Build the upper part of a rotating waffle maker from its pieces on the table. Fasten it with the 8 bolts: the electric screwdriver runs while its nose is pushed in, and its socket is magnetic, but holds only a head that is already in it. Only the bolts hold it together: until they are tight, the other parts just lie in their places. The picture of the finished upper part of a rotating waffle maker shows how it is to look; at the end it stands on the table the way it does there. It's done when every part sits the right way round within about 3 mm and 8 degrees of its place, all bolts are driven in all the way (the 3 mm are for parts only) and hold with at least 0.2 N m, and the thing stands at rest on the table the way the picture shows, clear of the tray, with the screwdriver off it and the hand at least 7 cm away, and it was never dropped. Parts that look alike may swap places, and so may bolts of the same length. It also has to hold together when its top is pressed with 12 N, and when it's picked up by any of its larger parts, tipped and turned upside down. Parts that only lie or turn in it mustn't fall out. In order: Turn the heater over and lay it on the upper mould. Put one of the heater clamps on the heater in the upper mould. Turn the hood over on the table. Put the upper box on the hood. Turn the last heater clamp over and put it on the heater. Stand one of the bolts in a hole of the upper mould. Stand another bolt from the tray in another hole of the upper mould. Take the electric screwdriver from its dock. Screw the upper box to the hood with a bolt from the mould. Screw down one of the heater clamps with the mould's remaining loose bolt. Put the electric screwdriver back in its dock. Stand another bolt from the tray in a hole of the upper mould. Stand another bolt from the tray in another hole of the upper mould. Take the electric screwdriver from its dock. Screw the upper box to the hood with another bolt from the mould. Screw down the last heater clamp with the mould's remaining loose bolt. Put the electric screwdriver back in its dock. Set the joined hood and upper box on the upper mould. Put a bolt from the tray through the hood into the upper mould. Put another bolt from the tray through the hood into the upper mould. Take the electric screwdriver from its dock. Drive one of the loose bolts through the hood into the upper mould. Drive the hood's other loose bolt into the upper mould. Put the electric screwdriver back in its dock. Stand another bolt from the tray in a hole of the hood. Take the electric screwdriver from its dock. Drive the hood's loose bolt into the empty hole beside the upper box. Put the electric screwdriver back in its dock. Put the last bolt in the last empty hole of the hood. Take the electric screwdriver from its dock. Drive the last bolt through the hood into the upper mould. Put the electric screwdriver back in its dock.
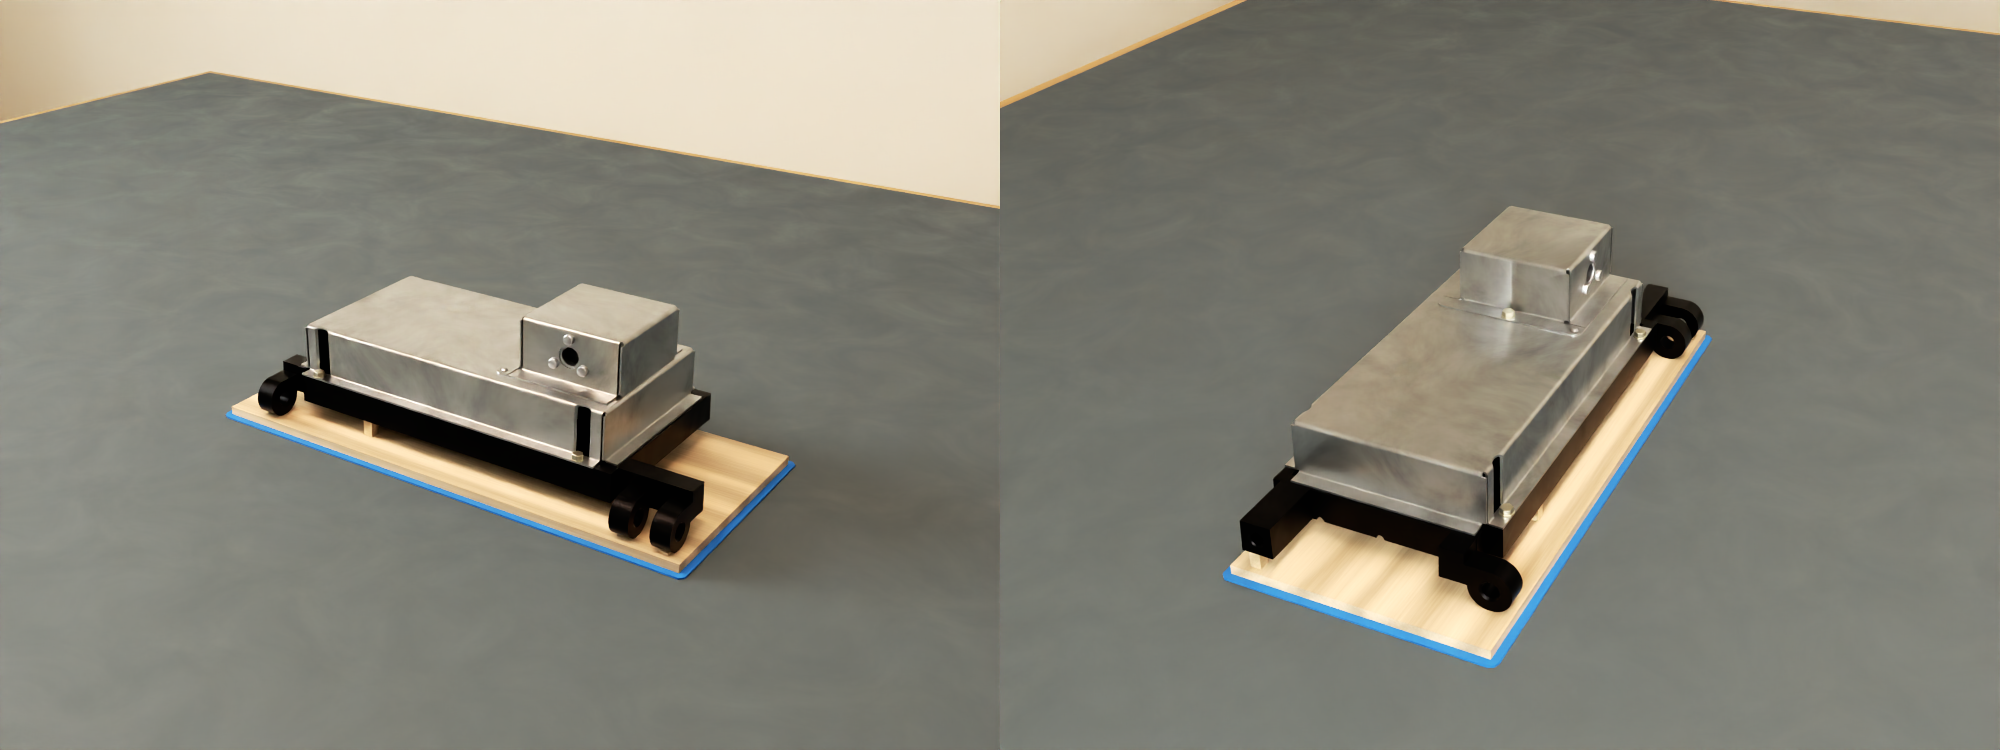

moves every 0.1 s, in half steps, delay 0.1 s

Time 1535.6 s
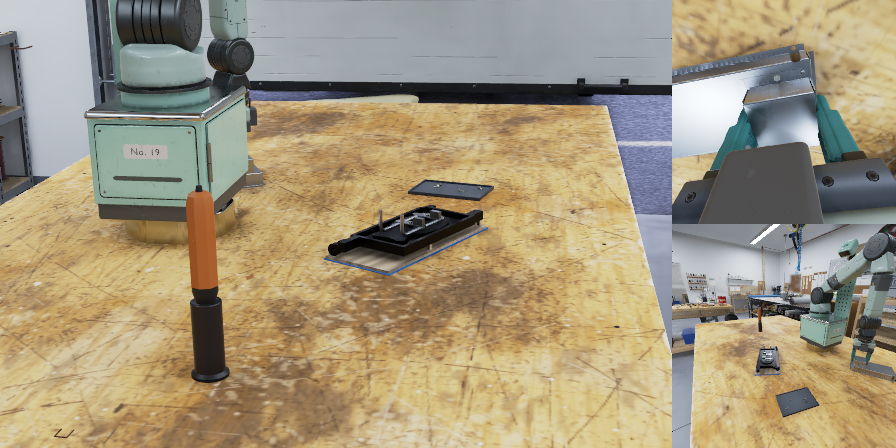C518 R446640779499600500531500405059e444500769

hold
hold
hold
hold
hold
hold
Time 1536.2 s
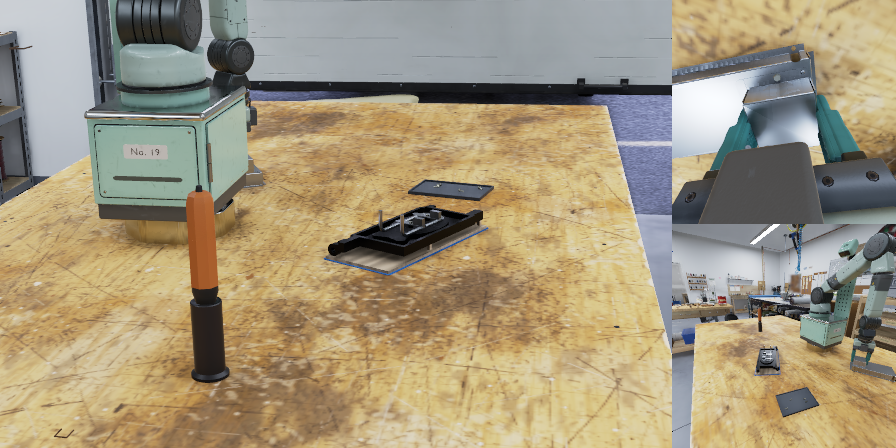C518 R446640779499600500531500405059e444500770

hold
hold
hold
hold
hold
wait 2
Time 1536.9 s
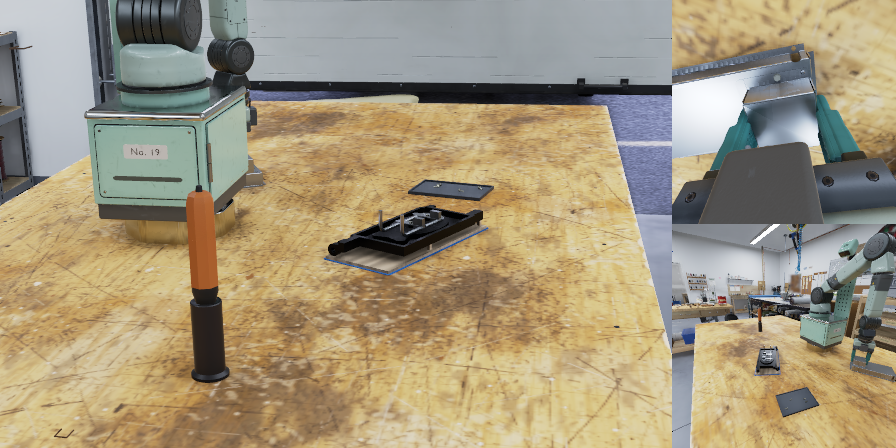C518 R446640779499600500531500405059e444500769

hold
hold
hold
hold
hold
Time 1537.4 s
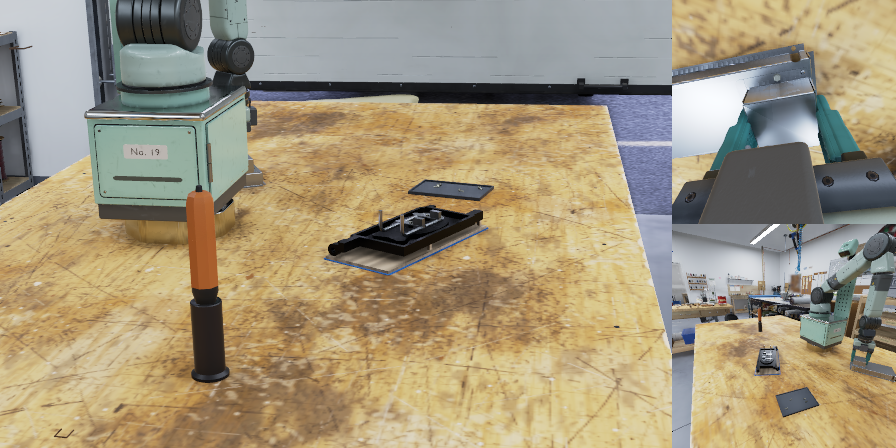C518 R446640779499600500531500405059e444500769

hold
hold
hold
hold
hold
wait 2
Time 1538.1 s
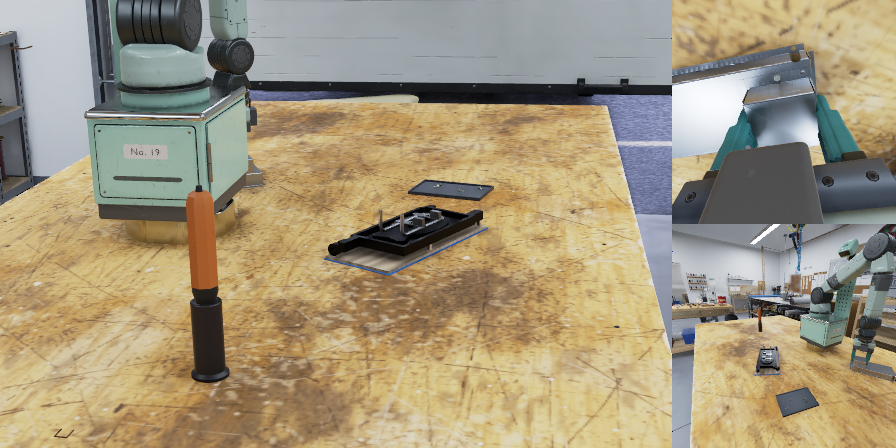C518 R446640779499600500531500405059e444500769

hold
hold
hold
hold
hold
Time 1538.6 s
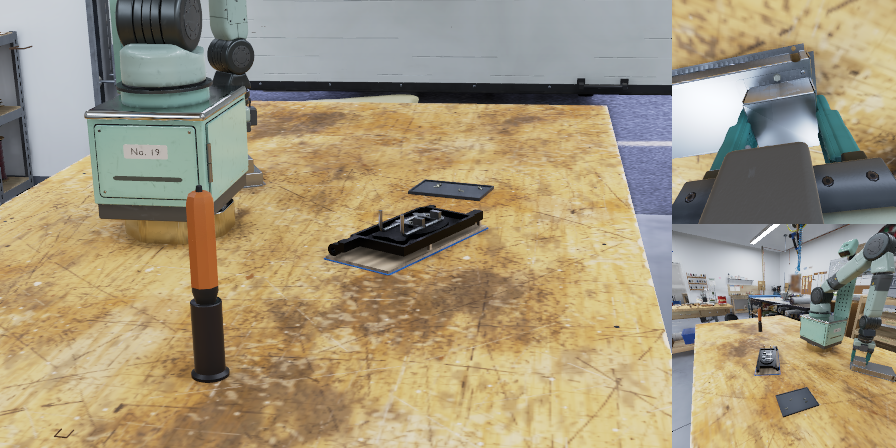C518 R446640779499600500531500405059e444500769

hold
R502496501
R502492501
R513486503503502500500
R529480506506506499500
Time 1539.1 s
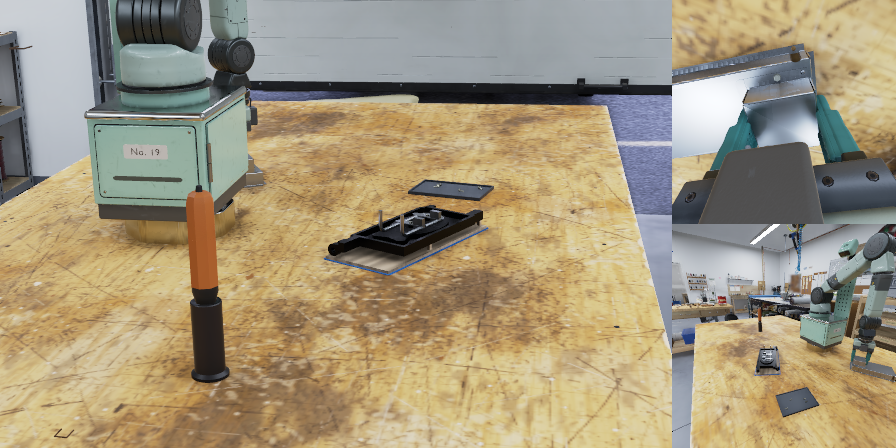C518 R447639779500600500531500405059e444499769

R557478506507512498500
R580480504511516496500
R597482499512518495500
R607484490511518493500
R606484481509518492500
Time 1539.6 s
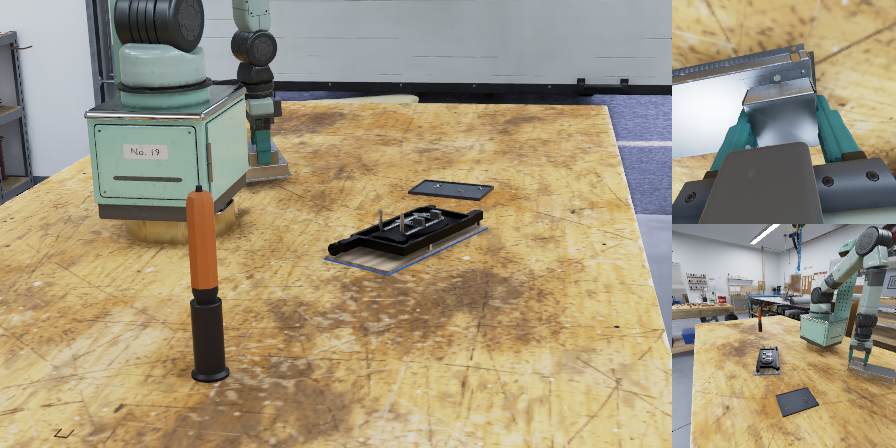C518 R465635779503600507519506402059e459496760

R606482475508520494500
R602482470506520492500
R600484463505518491500
R596486452502518491500
R590488444501518493500
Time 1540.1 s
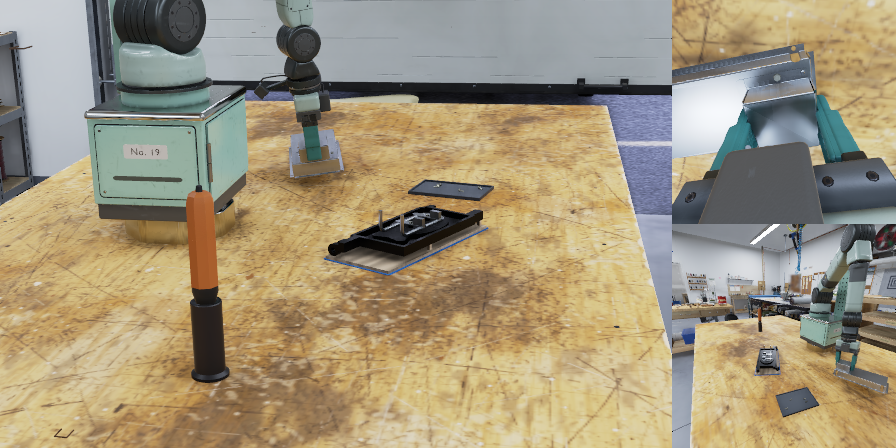C518 R492631771512599510503510401059e472494749

R585486435501518493500
R577486431499518494500
R575484424497518495500
R573482420497518495500
R565484418497518497500
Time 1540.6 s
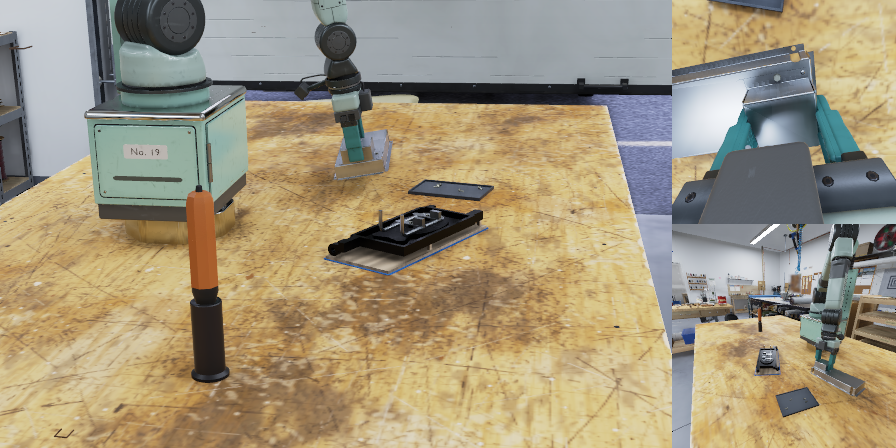C518 R513628752518598505487508401059e481492738

R559484409497520497500
R546486406496518499500
R540486401494518501500
R533490400496518502500
R528490396496518502500
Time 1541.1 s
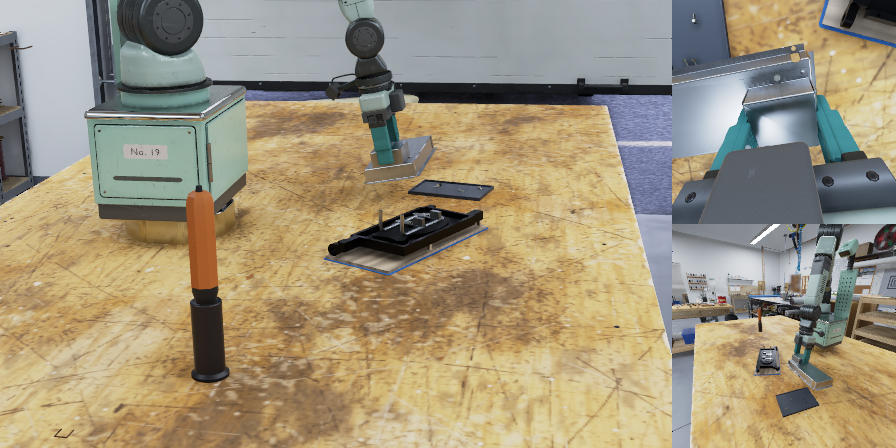C518 R526625728519598498471503404059e487491726

R521490396496518505500
R513488399498518506500
R505488396501518506500
R501486392501518506500
R494484394501518508500
